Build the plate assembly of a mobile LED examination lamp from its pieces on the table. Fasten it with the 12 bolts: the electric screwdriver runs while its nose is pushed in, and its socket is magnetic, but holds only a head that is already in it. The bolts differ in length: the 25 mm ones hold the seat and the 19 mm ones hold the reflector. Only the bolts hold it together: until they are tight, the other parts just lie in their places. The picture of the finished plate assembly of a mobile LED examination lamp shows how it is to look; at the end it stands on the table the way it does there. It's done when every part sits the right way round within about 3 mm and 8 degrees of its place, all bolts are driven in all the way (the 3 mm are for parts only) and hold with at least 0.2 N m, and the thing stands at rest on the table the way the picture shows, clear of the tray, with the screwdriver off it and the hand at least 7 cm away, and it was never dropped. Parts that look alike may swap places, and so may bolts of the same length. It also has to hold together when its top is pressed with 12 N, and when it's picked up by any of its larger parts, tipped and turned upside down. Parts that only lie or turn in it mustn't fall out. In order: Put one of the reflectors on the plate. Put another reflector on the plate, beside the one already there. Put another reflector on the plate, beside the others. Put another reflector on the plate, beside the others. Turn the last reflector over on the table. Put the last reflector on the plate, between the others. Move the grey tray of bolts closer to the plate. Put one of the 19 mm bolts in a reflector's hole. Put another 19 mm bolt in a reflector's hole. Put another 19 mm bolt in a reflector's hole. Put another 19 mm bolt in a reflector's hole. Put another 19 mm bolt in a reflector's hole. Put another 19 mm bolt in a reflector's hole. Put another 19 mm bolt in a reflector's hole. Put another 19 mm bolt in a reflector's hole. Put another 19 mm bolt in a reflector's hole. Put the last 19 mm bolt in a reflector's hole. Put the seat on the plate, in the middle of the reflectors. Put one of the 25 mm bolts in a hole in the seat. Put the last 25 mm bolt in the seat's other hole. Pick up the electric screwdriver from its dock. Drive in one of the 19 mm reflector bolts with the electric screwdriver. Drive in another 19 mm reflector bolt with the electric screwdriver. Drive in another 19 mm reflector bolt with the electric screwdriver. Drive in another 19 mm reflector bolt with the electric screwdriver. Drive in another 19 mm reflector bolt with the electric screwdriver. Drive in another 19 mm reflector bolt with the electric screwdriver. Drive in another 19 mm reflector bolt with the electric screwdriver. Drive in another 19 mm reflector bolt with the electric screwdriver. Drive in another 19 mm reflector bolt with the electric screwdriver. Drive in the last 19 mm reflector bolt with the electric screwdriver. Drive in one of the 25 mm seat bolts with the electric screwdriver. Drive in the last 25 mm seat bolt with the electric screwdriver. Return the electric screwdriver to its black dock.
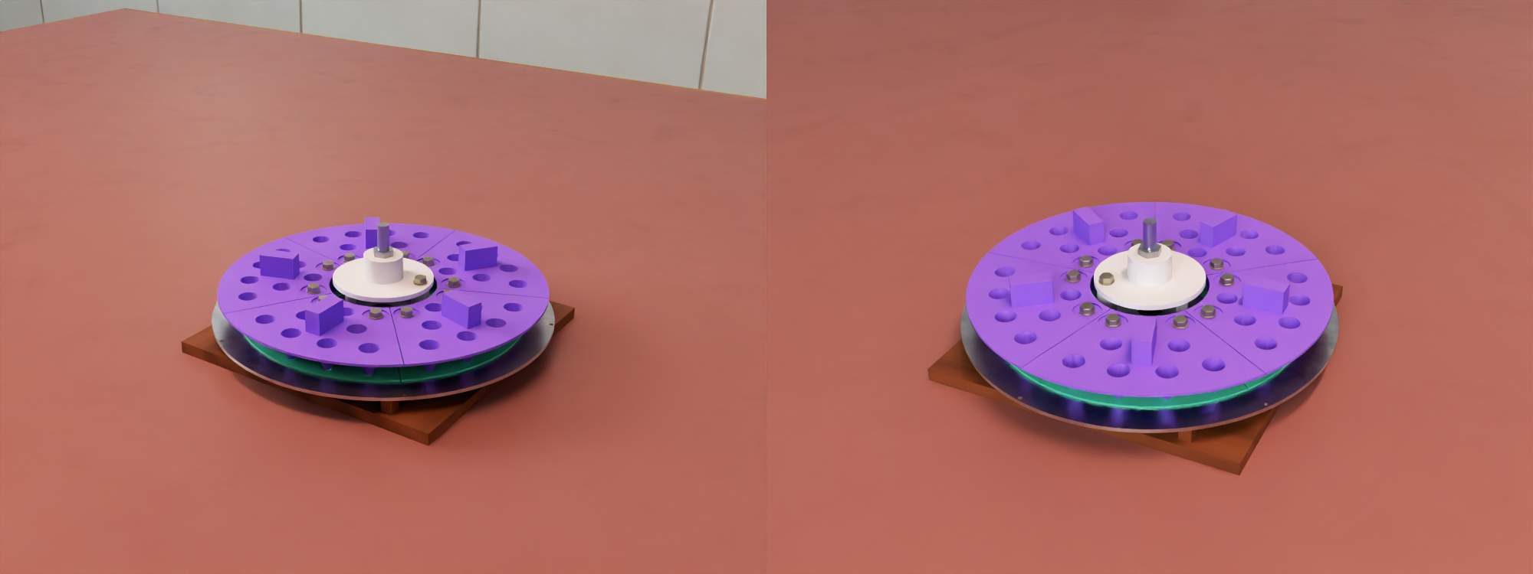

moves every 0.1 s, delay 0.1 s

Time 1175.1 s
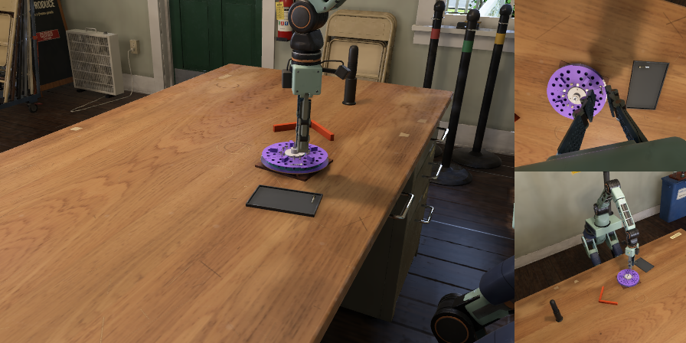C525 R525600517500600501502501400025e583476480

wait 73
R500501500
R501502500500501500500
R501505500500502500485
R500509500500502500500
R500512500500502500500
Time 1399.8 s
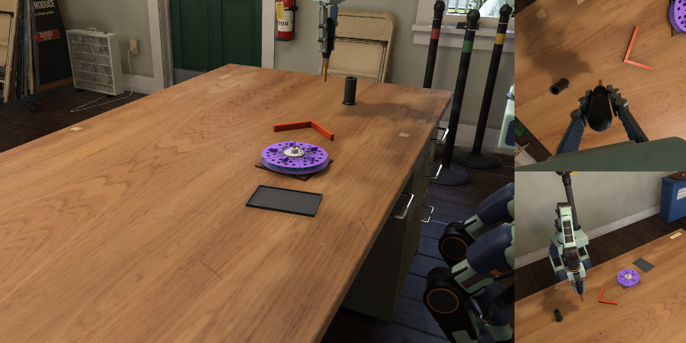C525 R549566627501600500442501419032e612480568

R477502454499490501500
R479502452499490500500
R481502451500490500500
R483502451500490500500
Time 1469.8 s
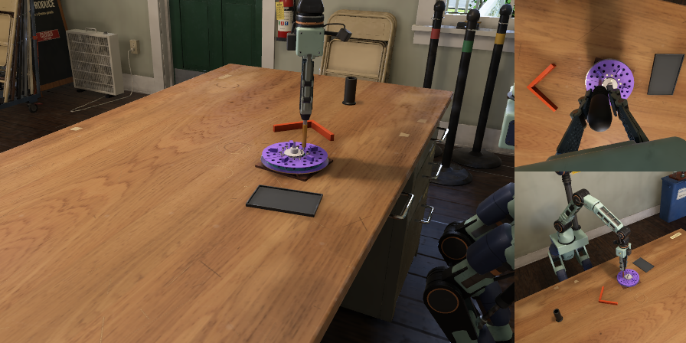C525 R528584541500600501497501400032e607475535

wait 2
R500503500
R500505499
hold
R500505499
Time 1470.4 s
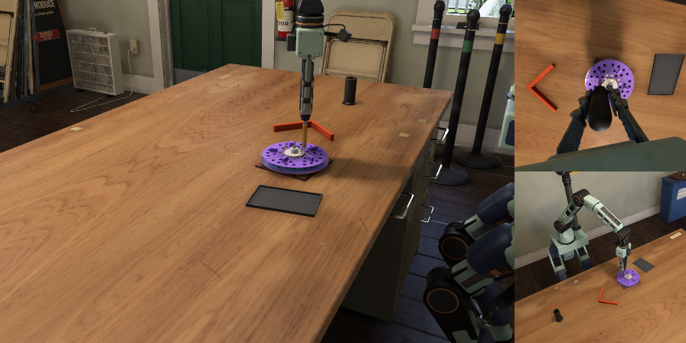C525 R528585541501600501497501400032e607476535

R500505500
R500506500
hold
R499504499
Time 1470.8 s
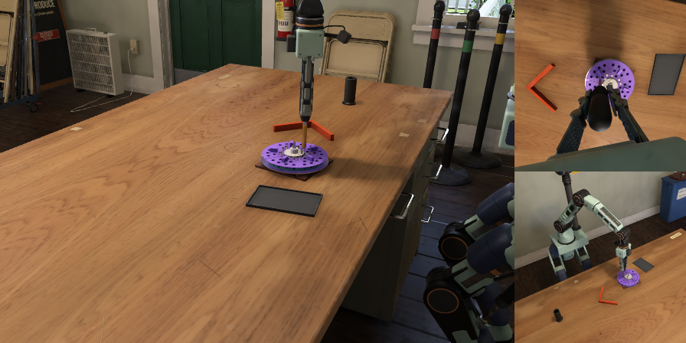C525 R528586541500600501497501400032e606476535

R499504499
hold
hold
hold
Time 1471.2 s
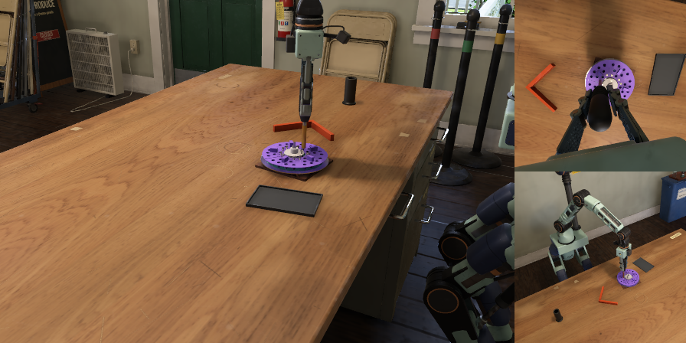C525 R528586541500600501497501400032e606476535

R500502500
R500500500
R500500500
hold
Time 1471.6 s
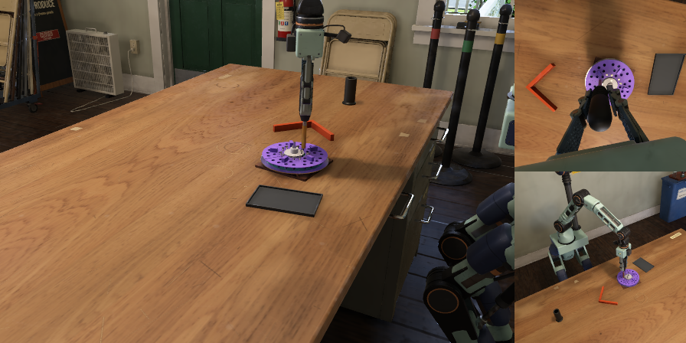C525 R528585541500600501497501400032e606476535

hold
R500501500
hold
hold
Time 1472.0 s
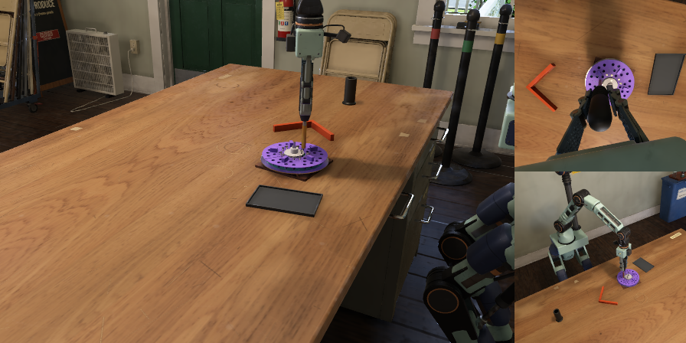C525 R528585541501600501497501400032e606476535

hold
hold
hold
hold
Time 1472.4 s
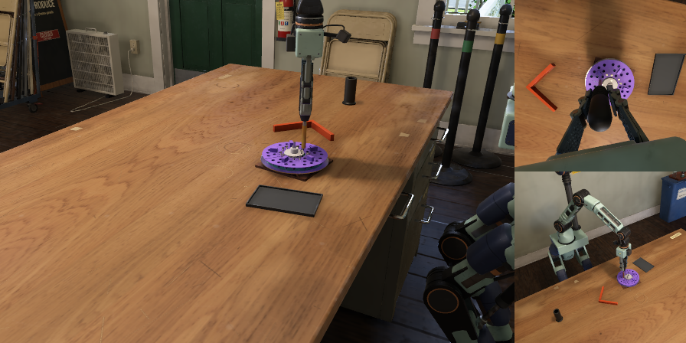C525 R528585541500600501497501400032e606476535

hold
hold
hold
hold
hold
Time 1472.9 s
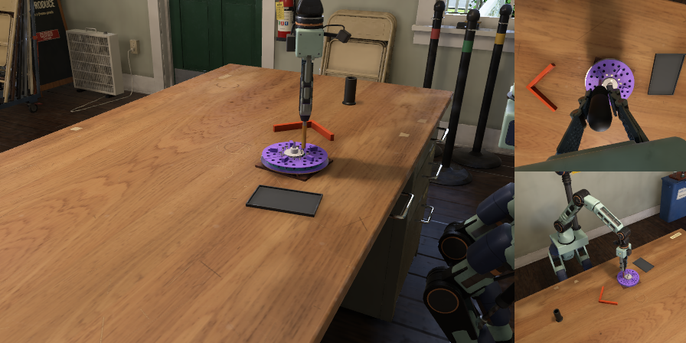C525 R528585541500600501497501400032e606476535

hold
hold
hold
hold
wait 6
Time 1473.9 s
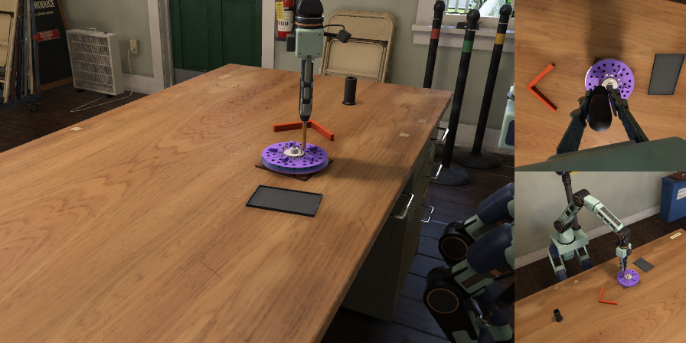C525 R528585541500600501497501400032e606476535

hold
hold
hold
hold
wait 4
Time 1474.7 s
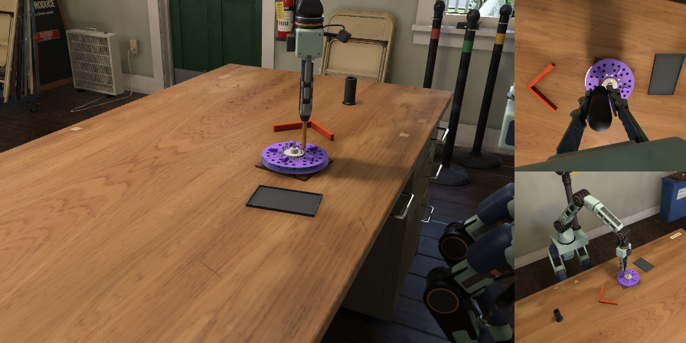C525 R528585541500600501497501400032e606476535

hold
hold
hold
hold
hold
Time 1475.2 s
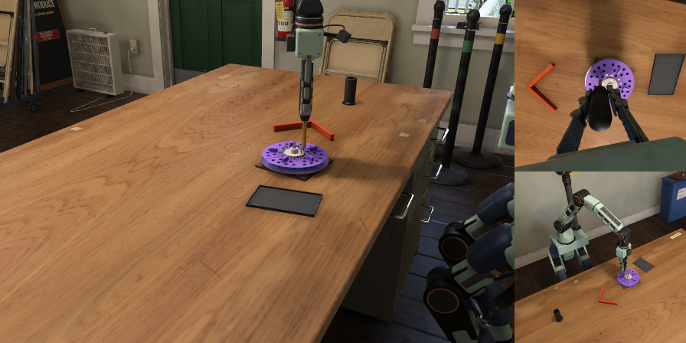C525 R528585541500600501497501400032e606476535

hold
hold
hold
hold
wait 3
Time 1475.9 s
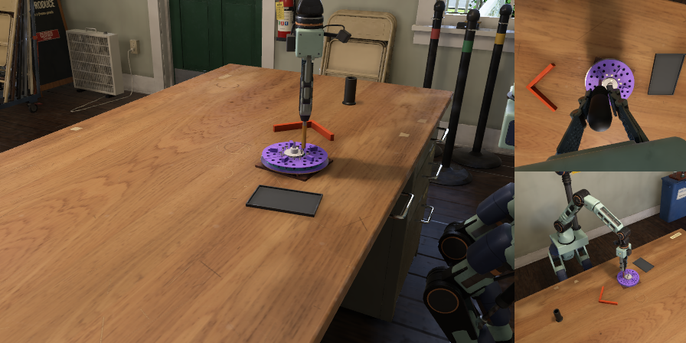C525 R528585541500600501497501400032e606476535

hold
hold
hold
hold
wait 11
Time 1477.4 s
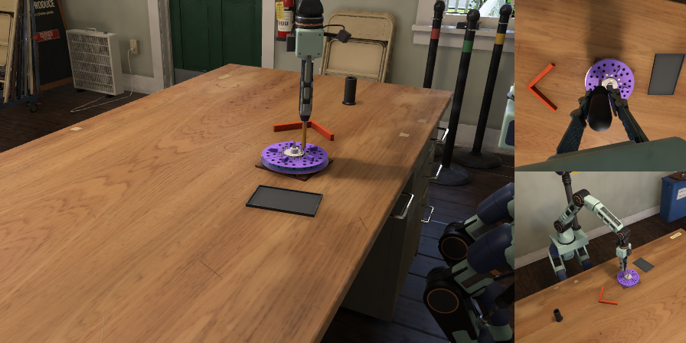C525 R528585541500600501497501400032e606476535

hold
hold
hold
hold
hold
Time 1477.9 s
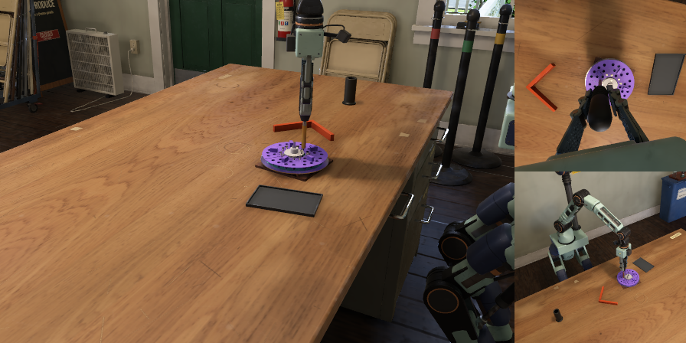C525 R528585541500600501497501400032e606476535

hold
hold
hold
hold
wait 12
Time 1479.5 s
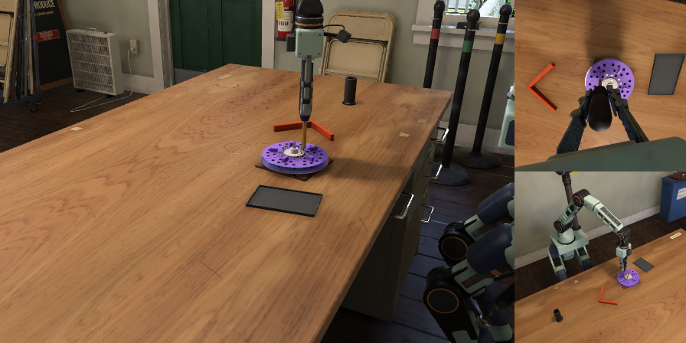C525 R528585541500600501497501400032e606476535

hold
hold
hold
hold
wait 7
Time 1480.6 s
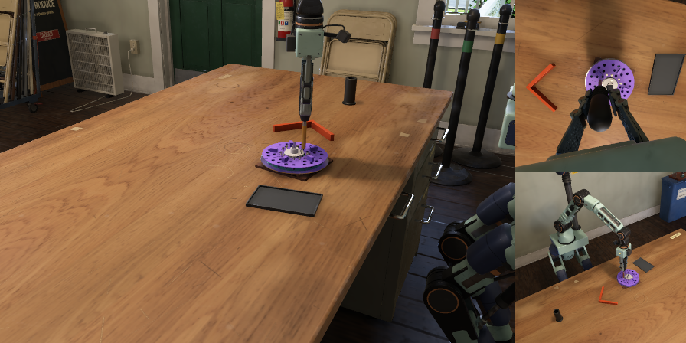C525 R528585541500600501497501400032e606476535

hold
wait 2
R500503500
R500505500
R500505500
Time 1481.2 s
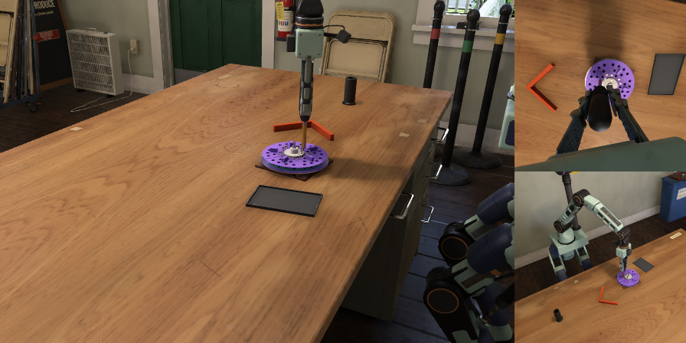C525 R528586541500600501497501400032e606476535

R500505500
hold
hold
hold
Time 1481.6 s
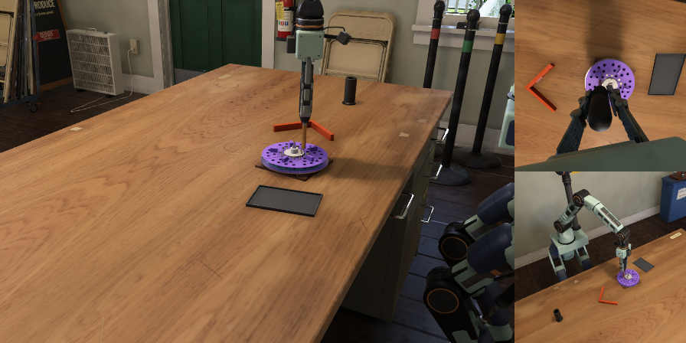C525 R528586541500600501497501400032e606476535

hold
hold
hold
R500504500
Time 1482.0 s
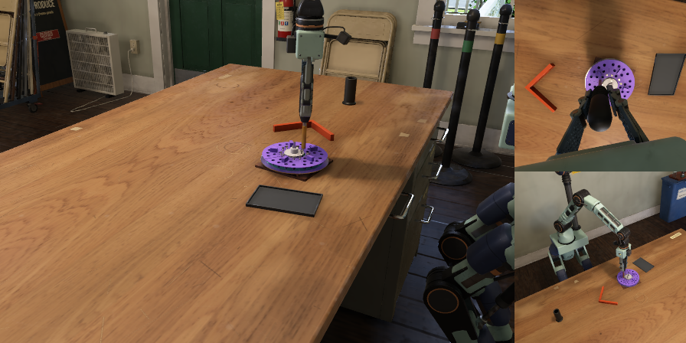C525 R528586541500600501497501400032e606476535

R500504500
hold
hold
hold
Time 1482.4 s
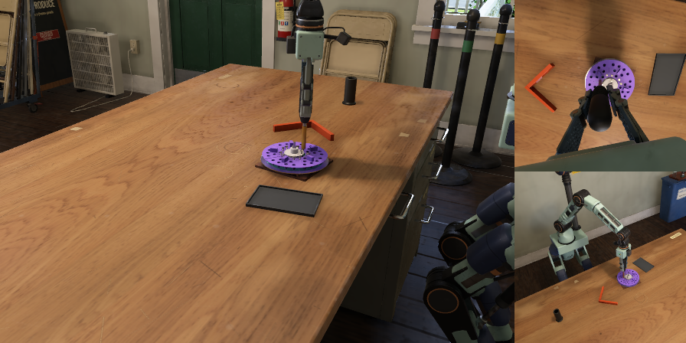C525 R528586541500600501497501400032e606476535

hold
hold
hold
hold
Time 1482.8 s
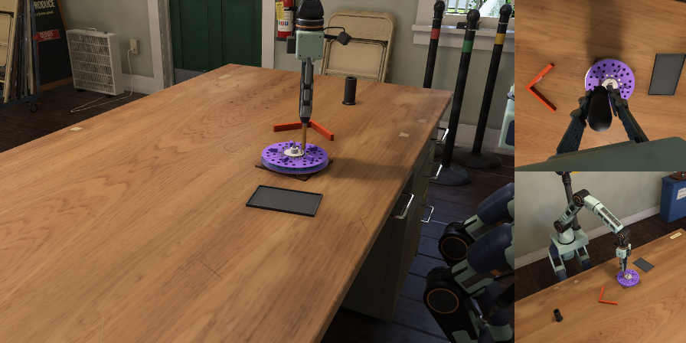C525 R528586541500600501497501400032e606476535

hold
R500504500
hold
hold
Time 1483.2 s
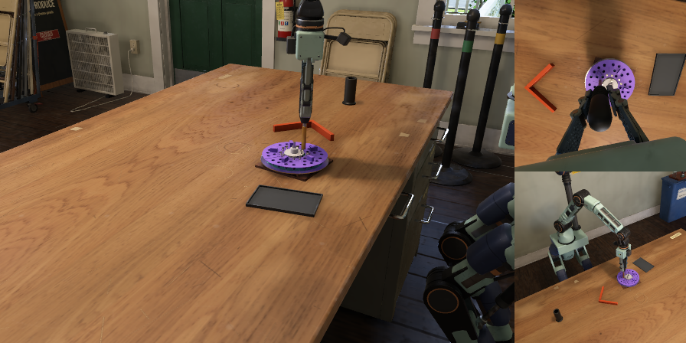C525 R528586541500600501497501400032e606476535

hold
hold
hold
R501504500
